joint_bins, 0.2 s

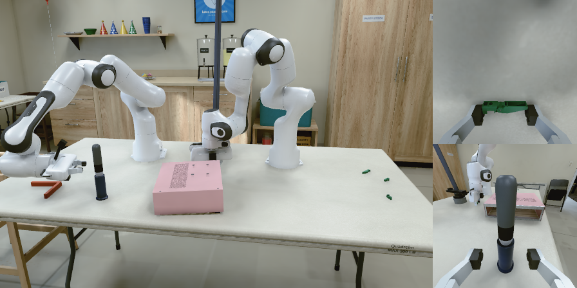R joints -19 51 -9 89 54 117 -153, 577 -427 138, -33 94 -9, 94 33 0, 59. L joints 20 28 35 152 -64 13 -47, 175 13 14, -8 -2 -100, -30 95 1, 54. Camera 1748 316 617, -94 -17 -29, -17 99 -1

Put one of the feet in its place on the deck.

128 128 128 128 128 128 128 189 111 119 147 134 147 132 113 140
